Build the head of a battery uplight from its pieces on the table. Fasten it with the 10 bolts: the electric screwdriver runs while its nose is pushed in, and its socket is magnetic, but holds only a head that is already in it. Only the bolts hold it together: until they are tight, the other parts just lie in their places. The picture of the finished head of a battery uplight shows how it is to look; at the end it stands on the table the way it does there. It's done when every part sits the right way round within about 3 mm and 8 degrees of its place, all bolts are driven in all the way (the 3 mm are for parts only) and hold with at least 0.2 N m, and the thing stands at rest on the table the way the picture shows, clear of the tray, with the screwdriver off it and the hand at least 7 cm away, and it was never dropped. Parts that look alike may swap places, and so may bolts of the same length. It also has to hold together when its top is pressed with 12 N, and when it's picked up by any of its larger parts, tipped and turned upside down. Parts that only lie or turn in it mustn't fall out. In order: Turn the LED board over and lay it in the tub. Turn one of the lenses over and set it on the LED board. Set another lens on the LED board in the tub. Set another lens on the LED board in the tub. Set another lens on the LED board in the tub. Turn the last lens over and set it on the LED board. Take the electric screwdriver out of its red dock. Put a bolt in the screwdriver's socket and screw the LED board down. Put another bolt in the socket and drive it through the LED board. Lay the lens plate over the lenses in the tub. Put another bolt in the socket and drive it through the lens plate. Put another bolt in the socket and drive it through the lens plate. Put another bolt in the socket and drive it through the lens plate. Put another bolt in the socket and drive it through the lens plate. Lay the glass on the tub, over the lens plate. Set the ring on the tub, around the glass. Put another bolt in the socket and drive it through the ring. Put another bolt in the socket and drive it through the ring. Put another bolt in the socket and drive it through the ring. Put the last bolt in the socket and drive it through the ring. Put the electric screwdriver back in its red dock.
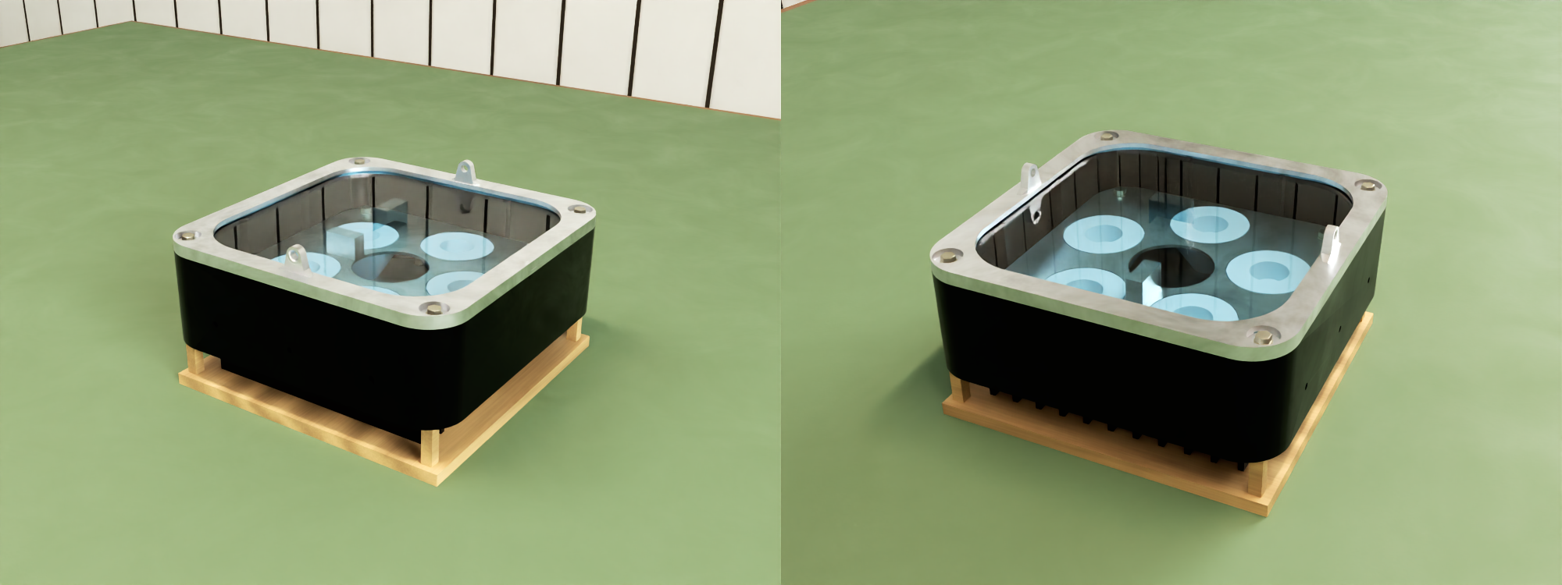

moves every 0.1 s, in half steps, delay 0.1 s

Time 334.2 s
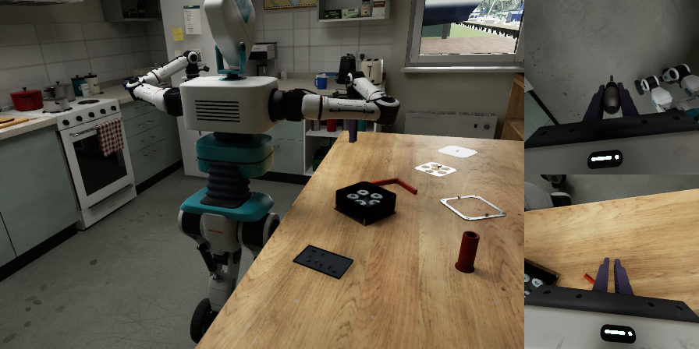C522 R598623634499600499561501579012e606574561 L417601708500600501580501439029e363560663

B568500499
R501500498 B569500498
B570500498
B570500499
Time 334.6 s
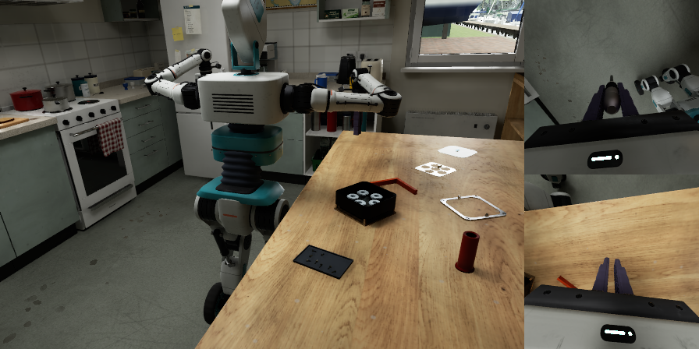C522 R611623662499600499562501579012e617574588 L430601737500600501579501439029e375560692

B569500499
B568500499
L501498498 B566500498
B562499498
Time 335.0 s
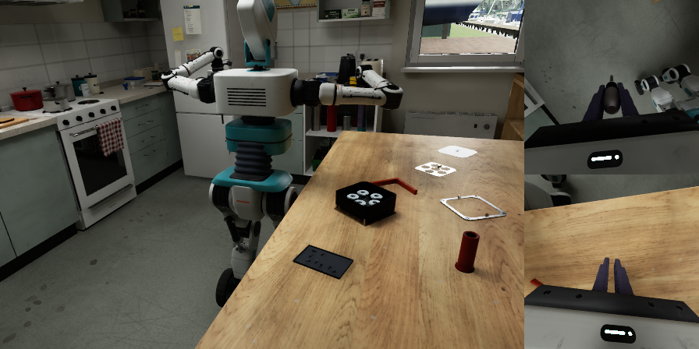C522 R622624689499600499562501578012e629574616 L442601765500600501579501439029e387560720

B557499499
B553500500
R497500501 L496498498 B548500499
B542500499
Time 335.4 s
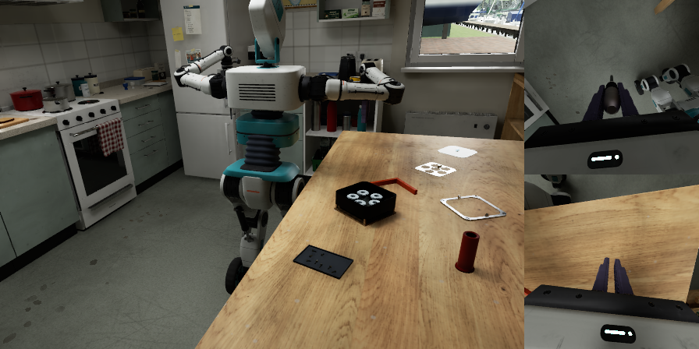C522 R632624711499600499562501578012e638574637 L451601787500600501579500439029e396560743

B535500499
B528500499
B521500500
R500498500 B514500500
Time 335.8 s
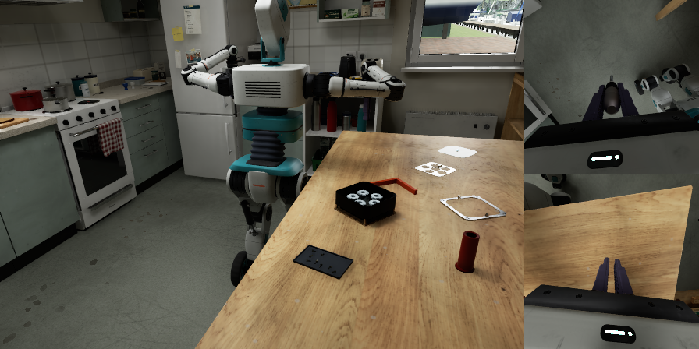C522 R637624723499600499562501578012e643574649 L457601800500600501579500438029e401561755

hold
R500498496 L503496499 B501500494
R505498482500504500500 L514496503500504500500 B500500482
R515500467500508500500 L535498512500508500500 B500500467
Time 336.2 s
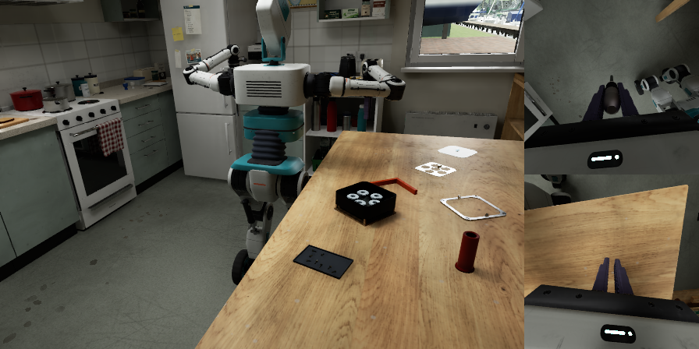C522 R639623719500600499565501576012e643574646 L462601802501600501577500436029e405560759

R521504452500510500500 L551500516500510500500 B500500454
R519502444502510501500 L555498512502510501500 B500500443
R512498448502510501500 L553498508502510501500 B500500435
R509500457500510500500 L544498503500510500500 B501500430
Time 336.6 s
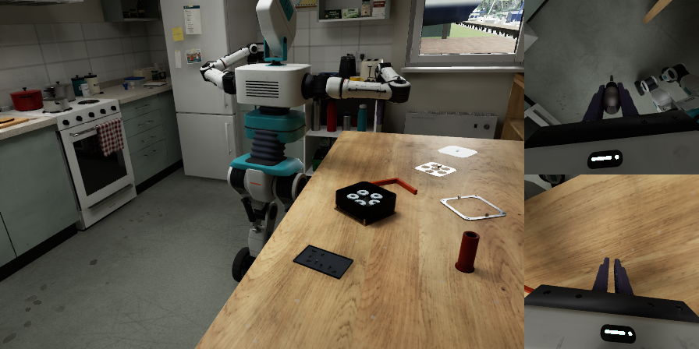C522 R649624685499600499582501558012e635570612 L497601809500600501559501419029e432559780

R504500471 L531498501 B501500429
R500500484499504502500 L518498501501504498500 B500500430
R499500497500502500500 L503498499 B500500435
R500500509500498500500 L488498501501498498500 B500500444
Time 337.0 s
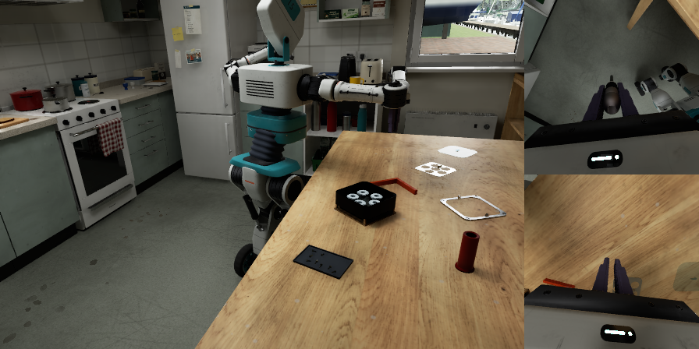C522 R649624650499600500593501536012e618568582 L532601807501600501537500407029e462559794

R502500526498494499500 L474500506500494500500 B500500455
R505498541498492499500 L460500510500492500500 B500500467
R506498548500490500500 L451498510500490500500 B500500482
R506500556500488500500 L444498511500488500500
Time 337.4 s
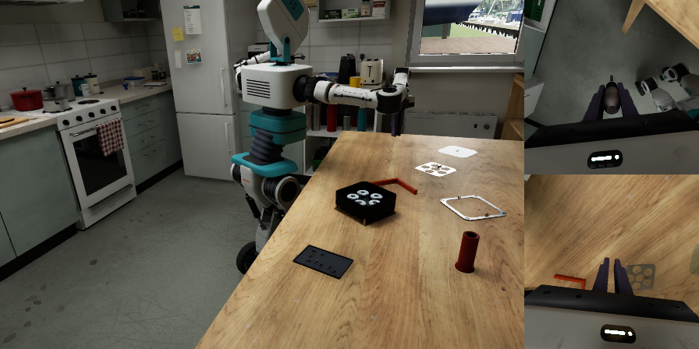C522 R648624643499600500595501532012e614572577 L539601805501600501532501405029e468560797

R507500554498490499500 L444498511498488499500
R505500541500492500500 L459498508498492499500
R503500520500496500500 L480498503499496502500
R502500505500498500500 L493498501
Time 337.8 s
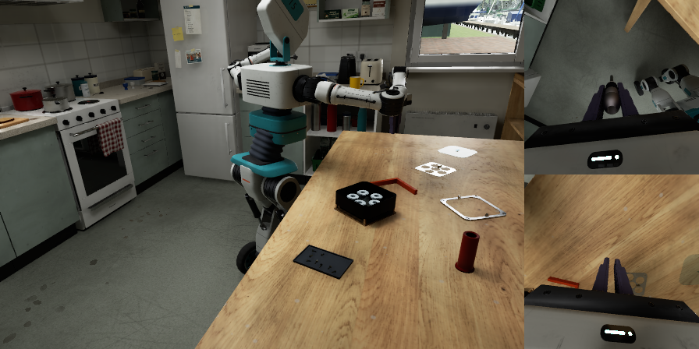C522 R650624652499600499593501537012e619575585 L530601807501600500538500408029e460561795

hold
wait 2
R500500500 L498498499
hold
L500498500
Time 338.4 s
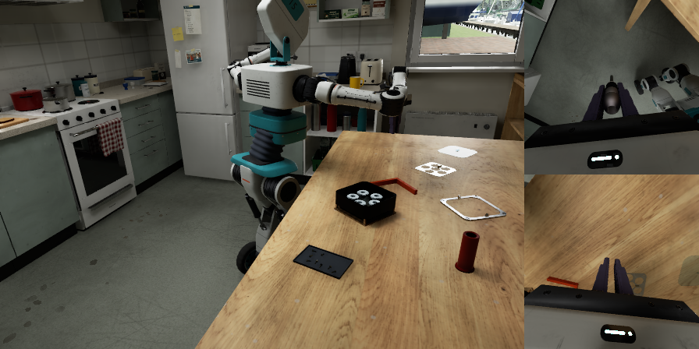C522 R650624652499600499593501538012e619575586 L530601807500600500538500408029e460561795

hold
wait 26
R500500500500500500505
R506502497500506500500
R516508491500514500500
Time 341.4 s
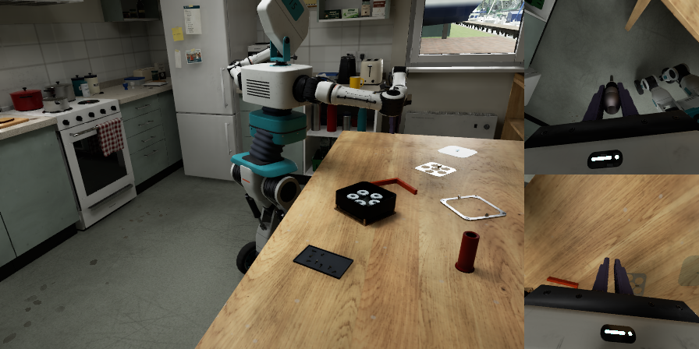C522 R650624652499600499593501537012e619575586 L530601807500600500538500408029e460561795

R534516484500528500500
R552524476500542500500
R567532468500556500500
R579538463500568500504
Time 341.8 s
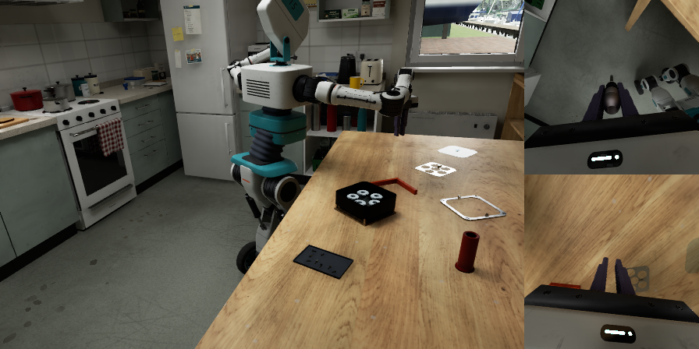C522 R659628648498600500599502512017e619576586 L530601807500600500538500408029e460561795

R587540461499574497500
R589542462499574497500
R588542463499574497500
R588542463499574497500
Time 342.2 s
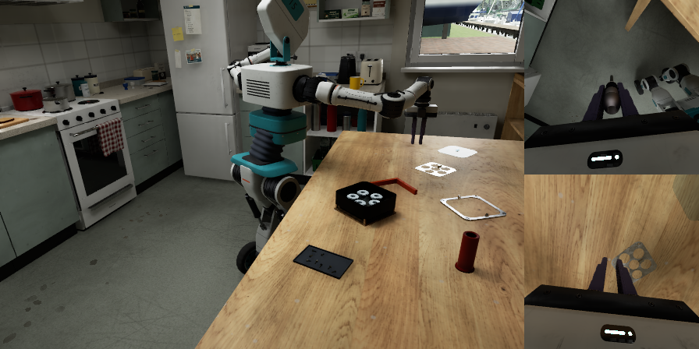C522 R677637639498600500591502458021e622579591 L530601807500600500538500408029e460561795

R583542465499568497500
R572544468499560497506
R554542477499548497500
R538538484499532497500
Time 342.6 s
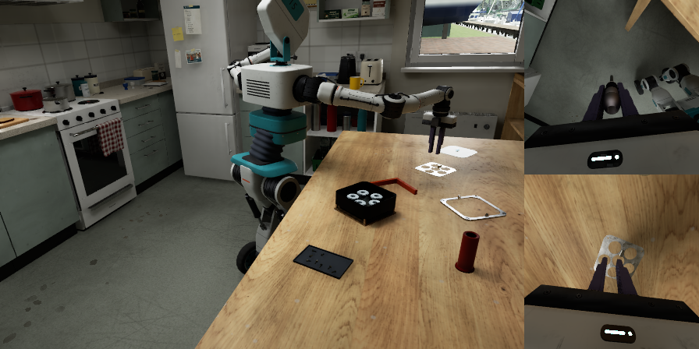C522 R693646631498600501560502420021e626582603 L530601807500600500538500408029e460561795

R524530490499518497500
R509520496499506497497
R503512499
hold
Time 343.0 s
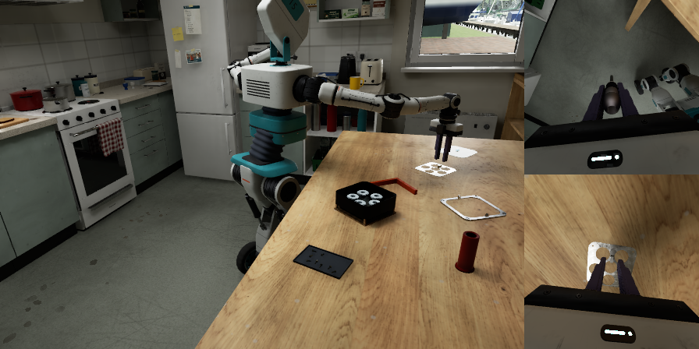C522 R697652629499600501550502413027e626583606 L530601807500600500538500408029e460561795

R500500500501500498507
R500500500
R500500500500500500500
hold
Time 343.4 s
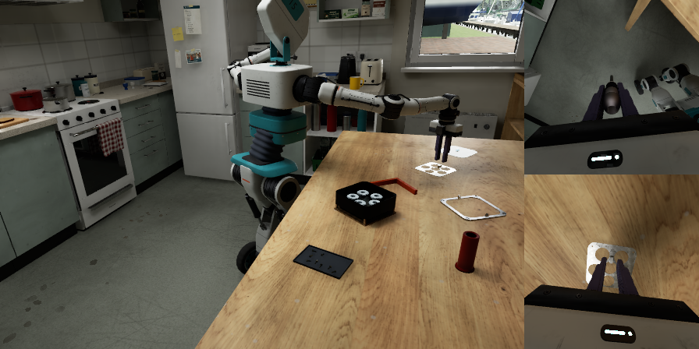C522 R697652629500600501550501413024e626583605 L530601807500600500538500408029e460561795

hold
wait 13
R500504500
R500510500
R500516500
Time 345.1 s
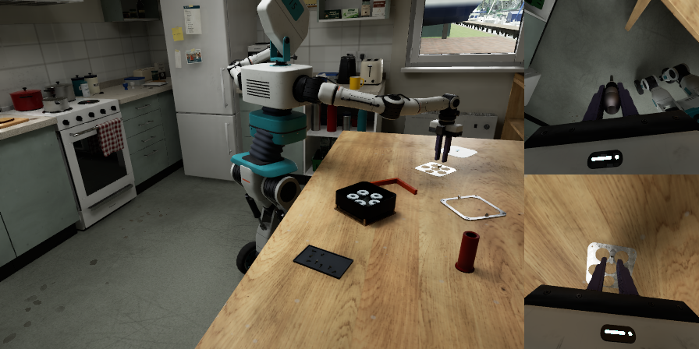C522 R697653629499600501550501414024e626583606 L530601807500600500538500408029e460561795

R500522500
R500526500
R500522500
R500516500
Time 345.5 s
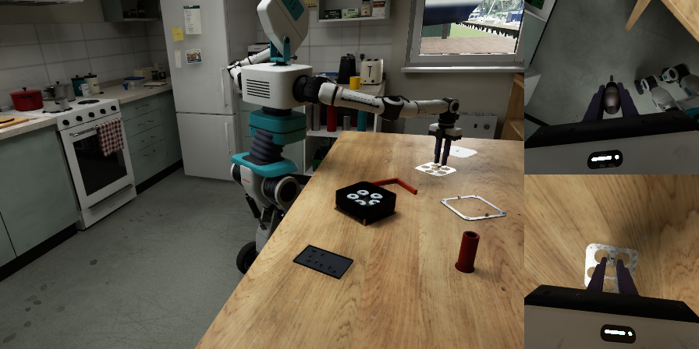C522 R697658630499600501550501414024e626585607 L530601807500600500538500408029e460561795

R500510500
hold
R500502500
R500500500500500500476
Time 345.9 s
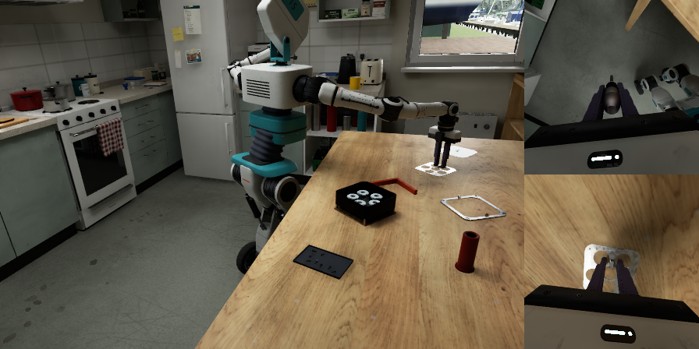C522 R697660630499600501550501414024e626586607 L530601807500600500538500408029e460561795

hold
hold
hold
hold
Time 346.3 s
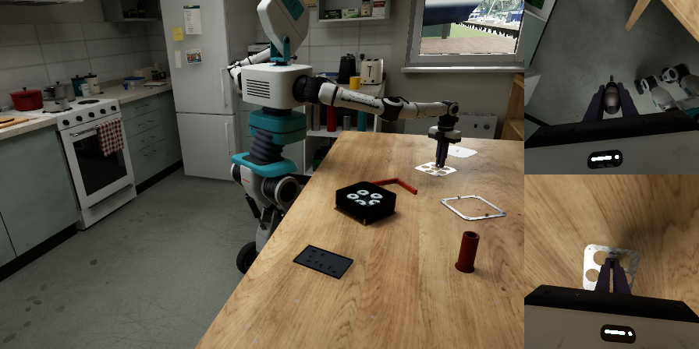C522 R697660630499600501550501414007e626586607 L530601807500600500538500408029e460561795

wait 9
R500498500
R500492500
R500482500
R500470500
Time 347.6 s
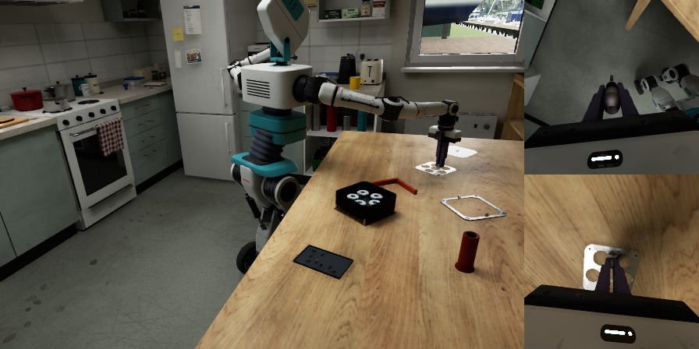C522 R697658630499600501550501414007e626585607 L530601807500600500538500408029e460561795

R500454500
R500438500
R500426500
R499420497
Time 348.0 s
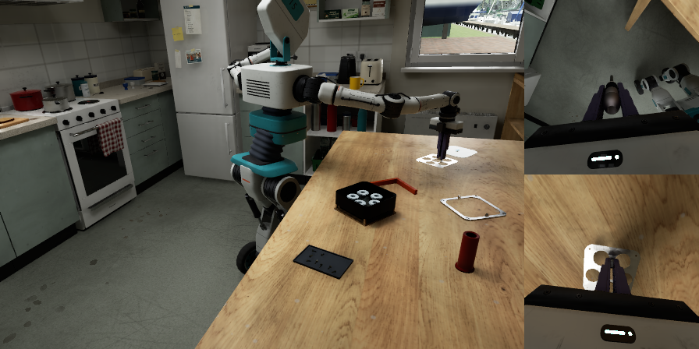C522 R697645630500600501550501414007e627580605 L530601807500600500539500408029e460561795

R499424497
R499434502
R499452502
R500468500
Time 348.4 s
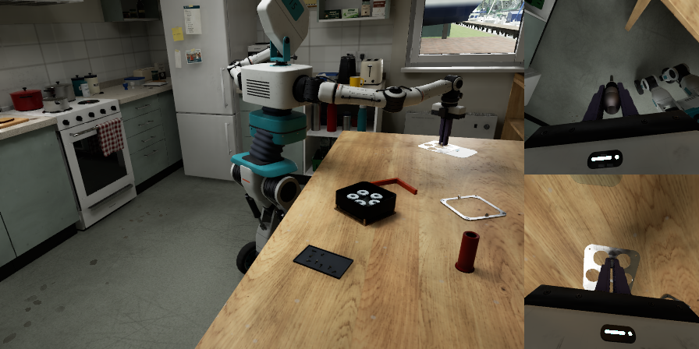C522 R697631630500600501550501414007e627575604 L530601807500600500538500408029e460561795

R501484498
hold
hold
hold
hold
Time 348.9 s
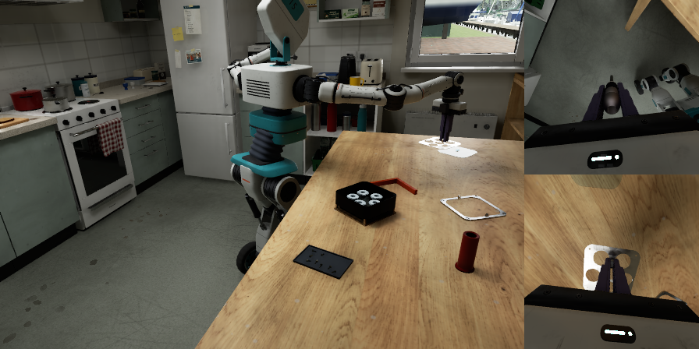C522 R697629629499600501550501414007e628574605 L530601807500600500538500408029e460561795

B500500501
R501500507 L496498500 B500500508
R504500527500496500500 L482498504500496500500 B500500520
R507498554500492500500 L460500506500492500500 B500500535
R508496570498490499500 L447500506498490499500 B500500548
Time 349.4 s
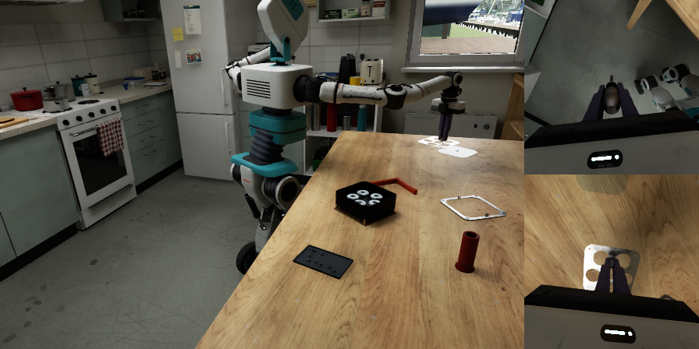C522 R699629641499600501555502417007e632573617 L521601809500600501544500410029e449562791

R505496575498490499500 L444498504498488499500 B500500558
R501498569498490499500 L448498499500490500500 B500500565
R497500555499492497500 L459498496500492500500 B500500570
R495500538501494498500 L471498496499494502500 B500500572
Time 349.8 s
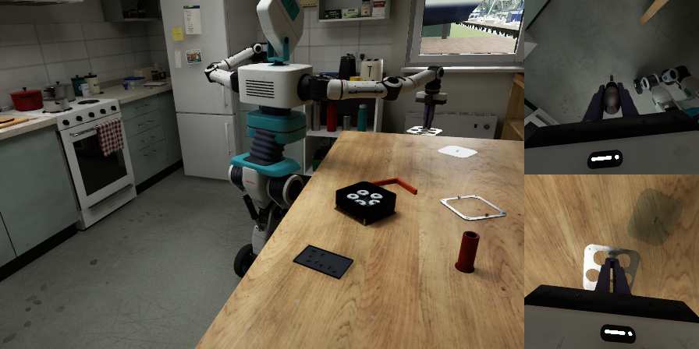C522 R699629693498600500575501434007e637571657 L483601808501600501566500425029e417563772

R496500520 L482498495 B500500570
R501500503 L497498496 B500500564
R507500483500502500500 L512498502500502500500 B500500556
R514500466500504500500 L527498510500506500500 B500500546
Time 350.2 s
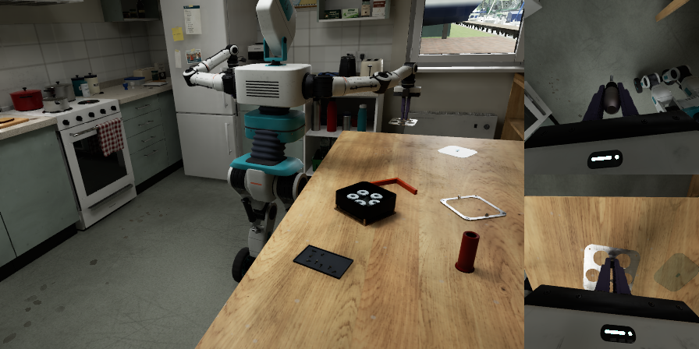C522 R687628735499600500588501452007e635571684 L451601799500600500581500442029e397563752

R519500451502508501500 L537498515500508500500 B500500534
R524500438502510501500 L545498517502510501500 B500500519
R530500428502512501500 L552498521502510501500 B498500506
R528502431502512501500 L552498521500510500500 B493500500
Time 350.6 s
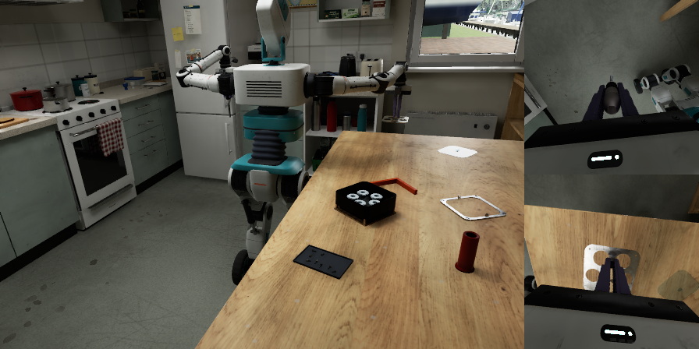C522 R686628740500600500589501455007e639573679 L448601797500600501583500444029e397562751

R520500447499508502500 L540498515500508500500 B483500499
R509498471 L520498506 B473500500
R502496488 L504498500503502499500 B463500500
R501496494 L501496498 B455500500
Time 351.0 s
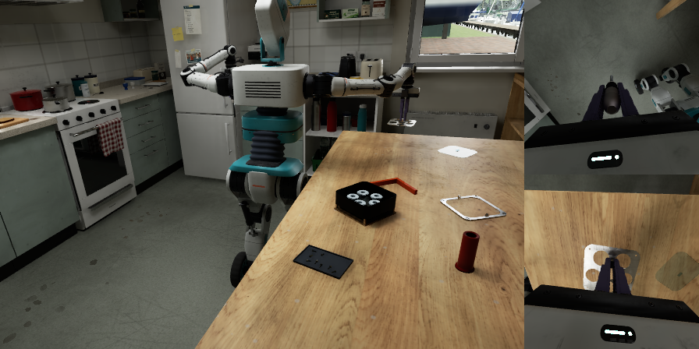C522 R686629722499600500587501450007e637573663 L452601792500600500580500440029e397562745

R500498496 L501496498 B448500500
B442500500
B437500500
B434500500
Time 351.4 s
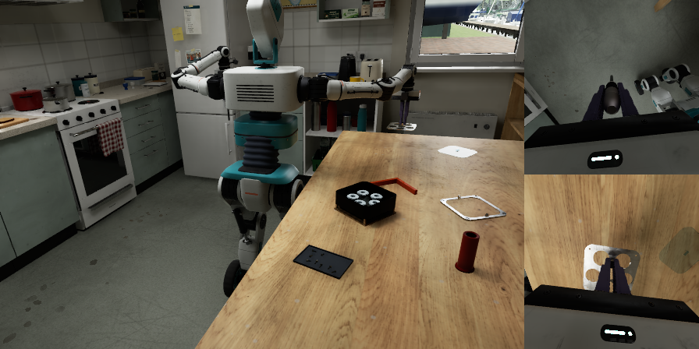C522 R677629699499600500587501450007e628573640 L444601770500600501579500439029e388562722

B433500500
B434500500
R500500500500502500500 B435500500
B438500500
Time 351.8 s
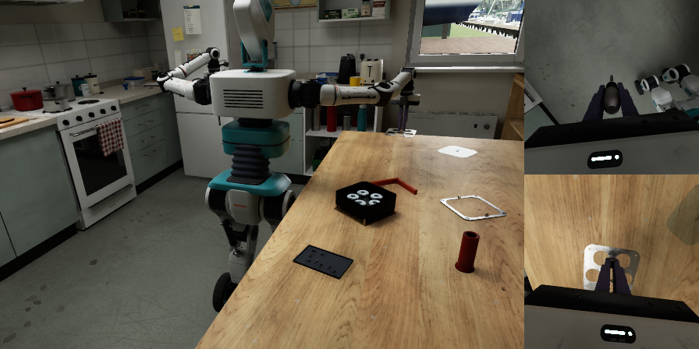C522 R666628672499600500587501450007e616573612 L432601743500600501579500439029e377562695

B442500499
B448500499
B455500500
B464500500
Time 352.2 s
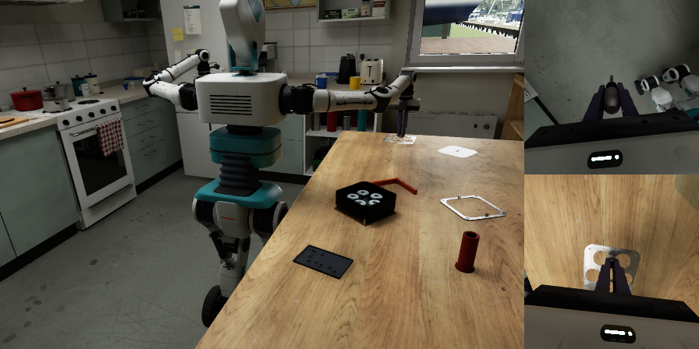C522 R657628648499600500586501449007e607574590 L423601720500600501579500439029e368562673

B473500500
B482500500
B492500500
B499500497
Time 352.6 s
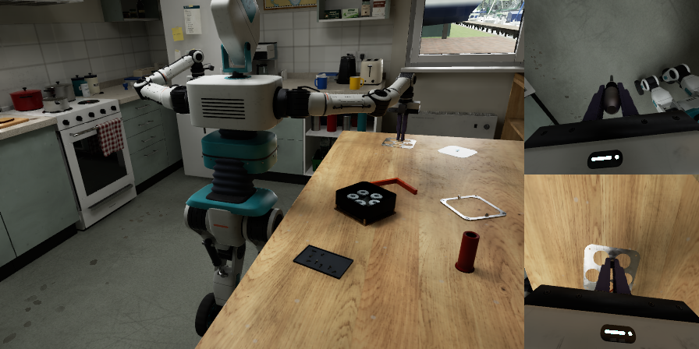C522 R653628638499600500586501449007e604574582 L419601710500600501579500439029e364562665

R504502493 L507500504497502501500 B501500492
R509500480500502500500 L517500507497504501500 B500500485
R511500467502506501500 L524498506500504500500 B499500478
R512500461502506501500 L528498506502506501500 B499500472
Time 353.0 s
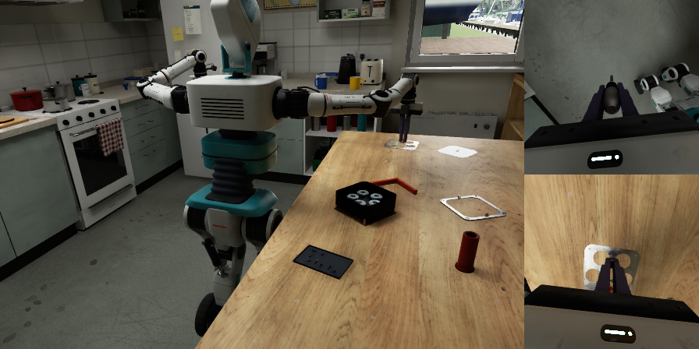C522 R656628630499600500584501446007e605574573 L426601713500600500576500435029e371562672

R510500460500506500500 L528498506502506501500 B500500465
R509500462500506500500 L527498508500506500500e518490512 B500500459
R507500463499506502500 L528498506501506498500 B500500453
R505498462500506500500 L528496504501506498500 B500500448
